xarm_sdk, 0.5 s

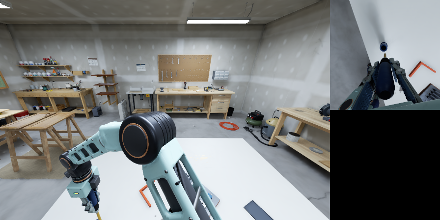R 319 460 269, 1 2 -100, 100 0 1, 29. Base. Camera 13 135 851, 93 0 -37, 0 -100 0
arm.set_servo_cartesian([318.9, 460.5, 269.1, 179.7, -1.0, 89.9])
arm.set_gripper_position(180)
base.move(0.0, 0.0, 0.0)

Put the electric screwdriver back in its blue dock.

arm.set_servo_cartesian([318.3, 484.6, 256.9, 179.7, -1.0, 90.4])
arm.set_gripper_position(94)
base.move(0.0, -0.1, 0.0)
